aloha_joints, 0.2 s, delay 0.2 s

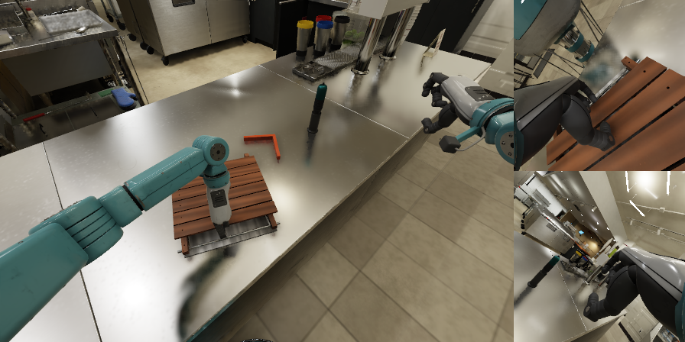R joints 26 43 4 117 30 -55 19, 588 -380 316, 64 0 -77, 77 -1 64, 30, tips 16 16 107, 16 78 108, 6 43 74. L joints 60 13 -61 66 72 -102 -117, 462 102 32, 18 4 -98, 94 28 19, 29, tips 16 -16 107, 17 -75 107, 6 -45 63. Torso joints 297. Base. Head 0 48. Camera 151 0 591, 67 0 -74, 0 -100 0
[1.040, 0.229, -1.061, 1.161, 1.263, -1.783, -2.049, 0.30, 0.016, -0.016, 0.107, 0.017, -0.075, 0.107, 0.006, -0.045, 0.063, 0.446, 0.751, 0.076, 2.041, 0.521, -0.968, 0.330, 0.31, 0.016, 0.016, 0.107, 0.016, 0.078, 0.108, 0.006, 0.043, 0.074, 0.297, 0.000, 0.000, 0.000, -0.001, 0.839]

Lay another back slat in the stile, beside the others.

[1.049, 0.221, -1.061, 1.128, 1.263, -1.782, -2.069, 0.32, 0.016, -0.015, 0.107, 0.016, -0.078, 0.107, 0.006, -0.045, 0.069, 0.447, 0.751, 0.075, 2.040, 0.521, -0.968, 0.330, 0.31, 0.016, 0.016, 0.107, 0.016, 0.078, 0.108, 0.006, 0.043, 0.074, 0.297, 0.000, 0.000, 0.000, -0.001, 0.838]
